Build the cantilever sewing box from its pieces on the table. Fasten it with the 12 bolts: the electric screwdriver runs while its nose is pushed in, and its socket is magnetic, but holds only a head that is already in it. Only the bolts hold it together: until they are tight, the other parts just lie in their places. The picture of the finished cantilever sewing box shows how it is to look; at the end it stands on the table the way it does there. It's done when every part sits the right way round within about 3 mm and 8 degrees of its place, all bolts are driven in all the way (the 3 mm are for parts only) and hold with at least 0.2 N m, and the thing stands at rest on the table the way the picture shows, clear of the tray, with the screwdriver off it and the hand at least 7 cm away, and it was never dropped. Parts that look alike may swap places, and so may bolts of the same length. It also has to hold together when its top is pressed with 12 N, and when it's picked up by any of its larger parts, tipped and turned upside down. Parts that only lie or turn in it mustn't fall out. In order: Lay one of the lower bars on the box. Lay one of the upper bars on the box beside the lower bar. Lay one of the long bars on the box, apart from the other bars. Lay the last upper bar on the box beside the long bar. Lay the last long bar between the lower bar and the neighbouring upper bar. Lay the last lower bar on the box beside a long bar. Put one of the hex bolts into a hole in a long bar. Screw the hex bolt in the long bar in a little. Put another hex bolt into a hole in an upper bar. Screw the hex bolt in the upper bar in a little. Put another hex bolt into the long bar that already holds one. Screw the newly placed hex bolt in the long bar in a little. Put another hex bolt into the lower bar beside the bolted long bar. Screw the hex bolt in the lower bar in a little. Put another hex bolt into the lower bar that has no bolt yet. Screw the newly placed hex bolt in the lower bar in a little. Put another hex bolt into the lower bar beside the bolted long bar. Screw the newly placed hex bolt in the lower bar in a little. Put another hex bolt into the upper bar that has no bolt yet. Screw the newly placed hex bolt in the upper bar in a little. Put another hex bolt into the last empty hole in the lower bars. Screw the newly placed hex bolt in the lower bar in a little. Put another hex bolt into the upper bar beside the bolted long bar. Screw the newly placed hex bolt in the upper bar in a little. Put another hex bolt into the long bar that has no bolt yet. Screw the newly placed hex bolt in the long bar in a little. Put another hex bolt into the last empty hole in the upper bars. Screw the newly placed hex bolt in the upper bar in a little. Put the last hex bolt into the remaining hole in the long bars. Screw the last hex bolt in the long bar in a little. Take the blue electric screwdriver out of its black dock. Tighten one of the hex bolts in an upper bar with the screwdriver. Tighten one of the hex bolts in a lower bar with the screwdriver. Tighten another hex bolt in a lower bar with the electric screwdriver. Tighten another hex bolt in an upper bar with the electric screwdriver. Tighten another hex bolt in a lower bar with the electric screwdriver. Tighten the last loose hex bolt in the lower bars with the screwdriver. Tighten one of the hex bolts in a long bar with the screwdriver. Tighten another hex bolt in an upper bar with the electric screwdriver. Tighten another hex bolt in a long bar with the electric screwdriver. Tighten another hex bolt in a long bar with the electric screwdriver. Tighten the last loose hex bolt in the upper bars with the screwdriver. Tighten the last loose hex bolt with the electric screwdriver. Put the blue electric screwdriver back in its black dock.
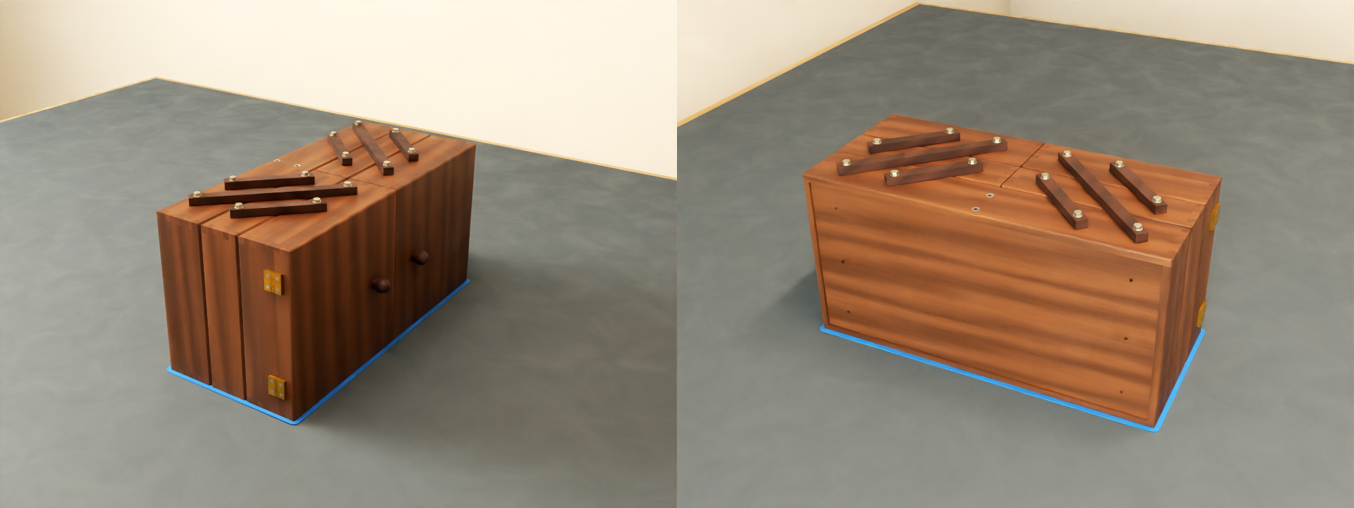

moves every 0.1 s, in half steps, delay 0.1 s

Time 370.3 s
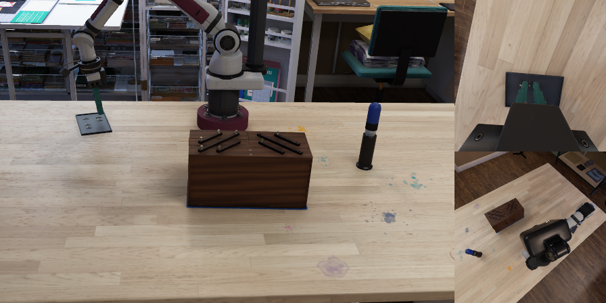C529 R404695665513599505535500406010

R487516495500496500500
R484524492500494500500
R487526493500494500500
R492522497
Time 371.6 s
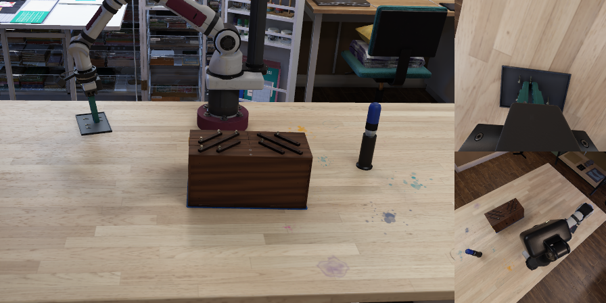C529 R401702663512599505538500408006

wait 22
R501502503
R501500503
R500494500
R500486500
R501478496500498500500
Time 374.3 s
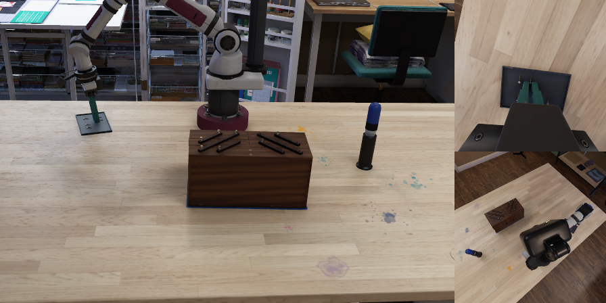C529 R401702663512599505538500408006

R505474487499494497500
R508472471496488494500
R514470448492480493500
R522470427486474491500
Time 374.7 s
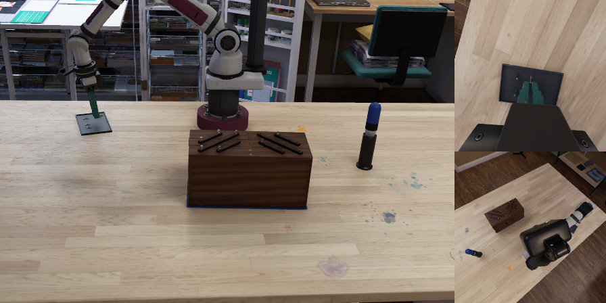C529 R403696659514599504544498410006

R531466413483468488500
R539462403481462487500
R545460397479460486500
R549460399478462486500
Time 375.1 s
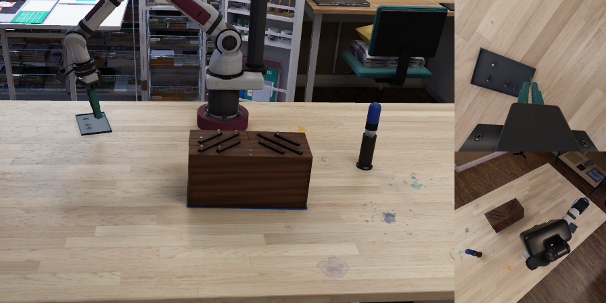C529 R408689643520598499562487422006

R554460402478462486500
R558460404477462487500
R562458405475462487500
R563456408475462487500
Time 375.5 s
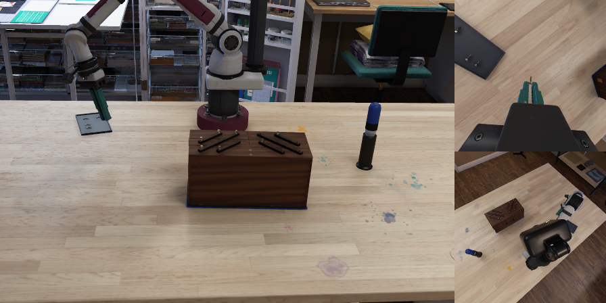C529 R419681622530595493579471446006

R566458411476462485500
R570458412476462485500
R573458414473462486500
R577458415472464488500
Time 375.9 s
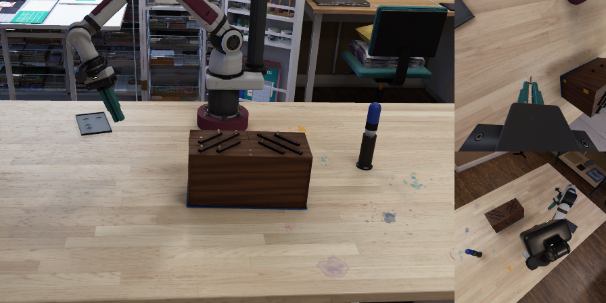C529 R435671601543589487587455479006

R580456420471464485500
R582454425471464485500
R583458428471464485500
R586462431471464485500
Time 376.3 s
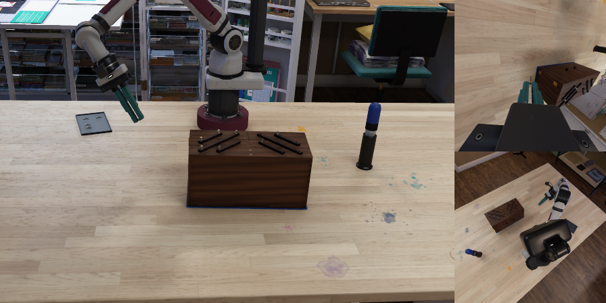C529 R452661584554582484584447512006

R587464435469464485500
R590466439467466484500
R596470441466466483500
R601474445466466483500
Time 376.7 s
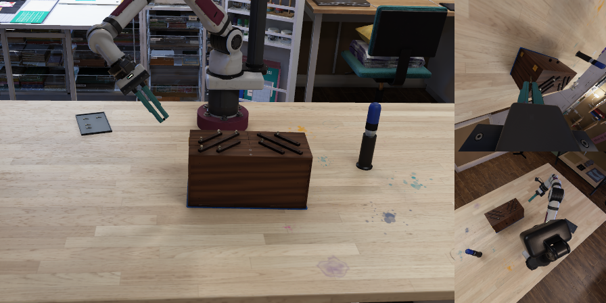C529 R469655572565574483573445541006

R605476449466466483500
R608478454464468483500
R610482459462468482500
R613488462462468480500
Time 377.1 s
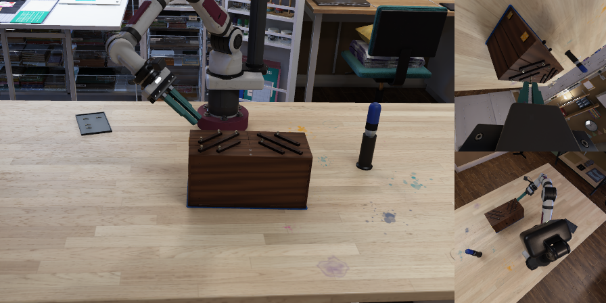C529 R494649561578560485550453573006

R611494468462470480500
R608500473461472480500
R608508477461472480500
R606516483463474478500
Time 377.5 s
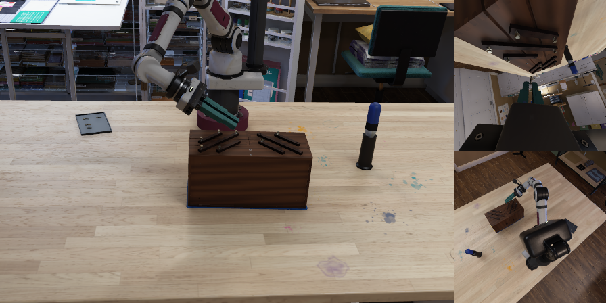C529 R515648555587547489529468590006

R600526489465478479500
R587530495468484482500
R563528497477490487500
R539526499486494491500
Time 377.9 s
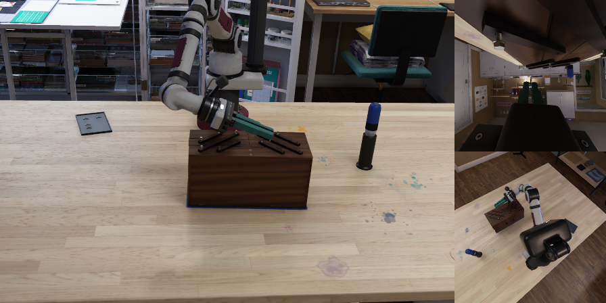C529 R538654553595531495508491599006

R520520499493496495500
R505510498
hold
R498502499
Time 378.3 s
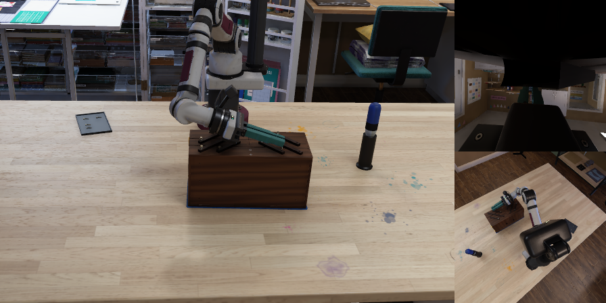C529 R541657552596528496505496600006

hold
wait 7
R500502500
R501504498
R501504498
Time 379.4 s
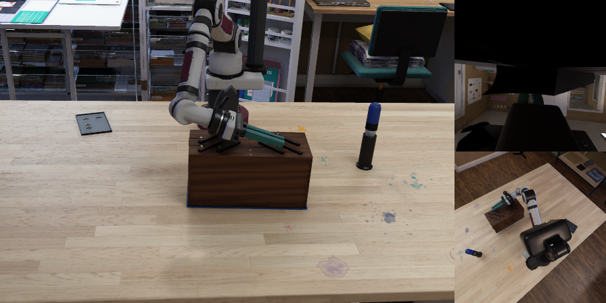C529 R541657552596528496506496600006

R500506500
hold
hold
hold
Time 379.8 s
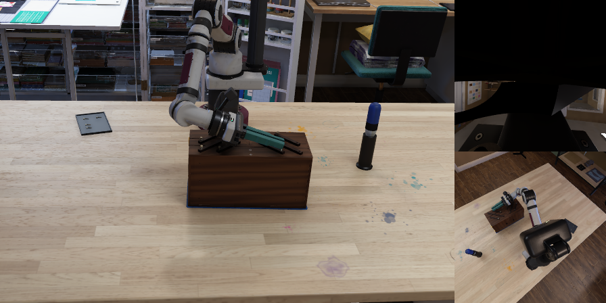C529 R541658552596528496506496600006

hold
hold
hold
R498504499
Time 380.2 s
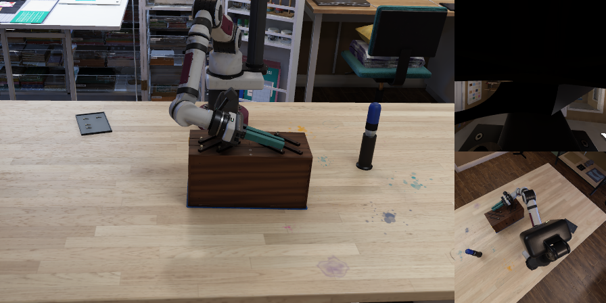C529 R541658552596528496506496600006

R498508499
hold
R500504500
hold
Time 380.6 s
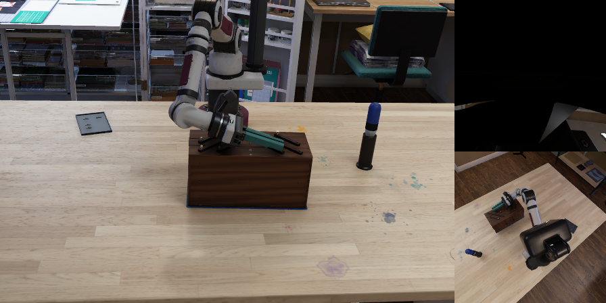C529 R541659552596528496506496600006

R500500500
hold
hold
hold
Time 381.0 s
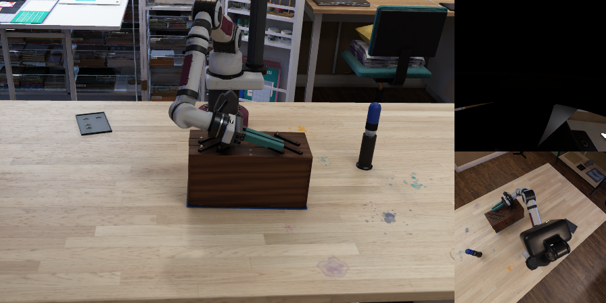C529 R541659552596528496506496600006

hold
R500502500
R500504500
R500504500
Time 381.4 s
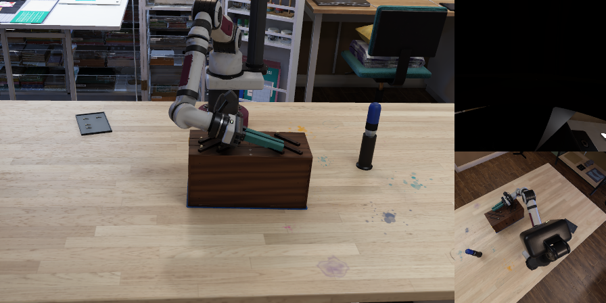C529 R541660552596528496506496600006

hold
hold
hold
hold
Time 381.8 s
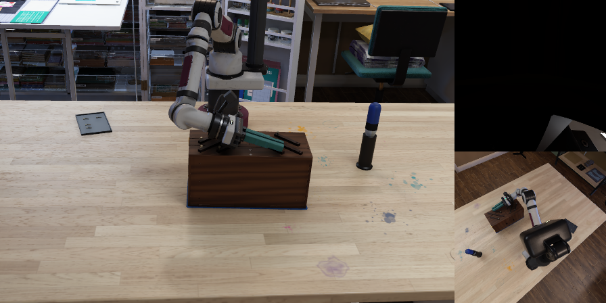C529 R541660552596528496506496600006

hold
R501502503
hold
hold
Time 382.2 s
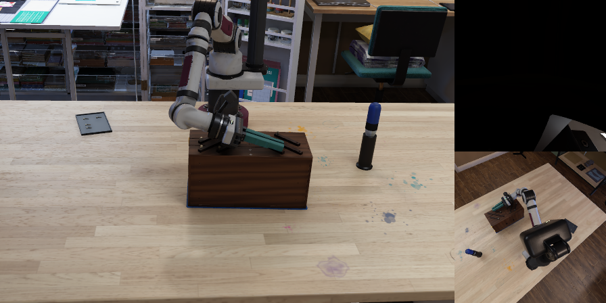C529 R541660552596528496506496600006

hold
R498502499
hold
R499502497
R501502498
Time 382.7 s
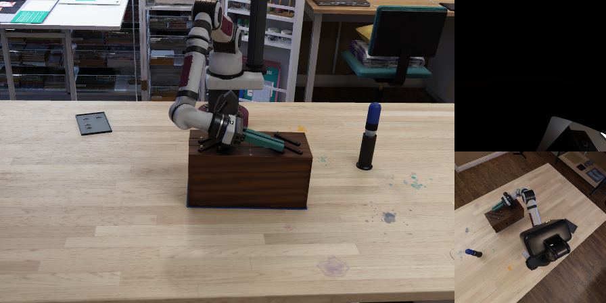C529 R541660552596527496505496600006

R500502500
R501502503
hold
hold
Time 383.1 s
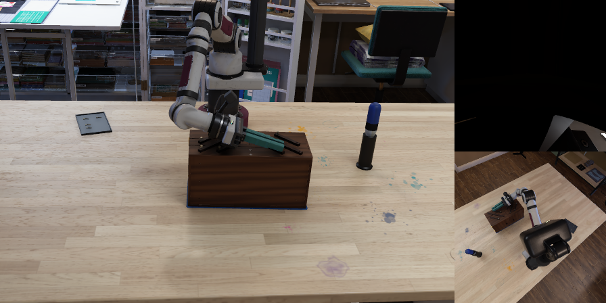C529 R541660552596528496506496600006

hold
hold
hold
R500502500500500500515
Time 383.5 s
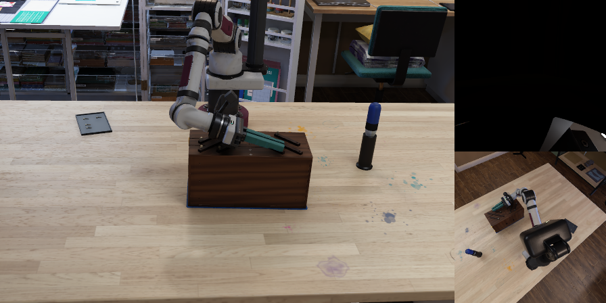C529 R541660552596528496506496600006

R500502500500500500507
hold
hold
hold
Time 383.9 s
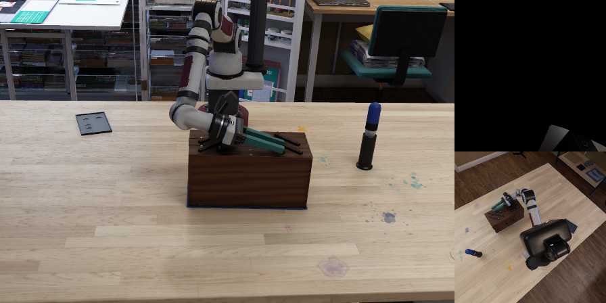C529 R541660552596528496506496600013

hold
R500498500
R500496500
R499494502497498501505
R499492502492492506500
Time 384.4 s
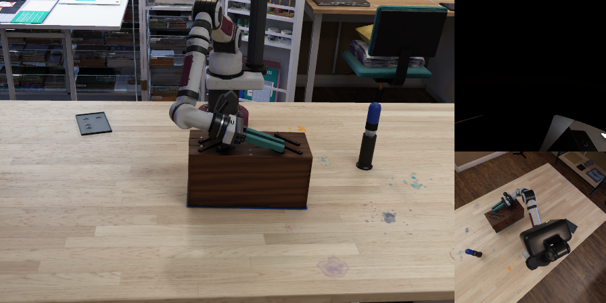C529 R541660552596528496505496600013

R499490502486484510500
R501492504478474515500
R501494504469464521500
R499496504465458526500
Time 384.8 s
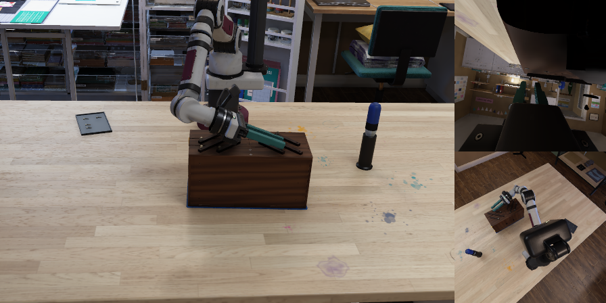C529 R541658553592539508486512598018

R497496501463456527503
R497498501462454524500
R497500501460452522495
R500500500460452522500
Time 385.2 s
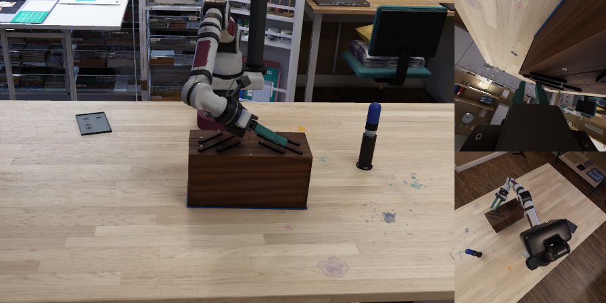C529 R541657553580556522455530584021

R503500499462452523500
R500502500462450523500
R500502500463450521500
R500502500464448519500
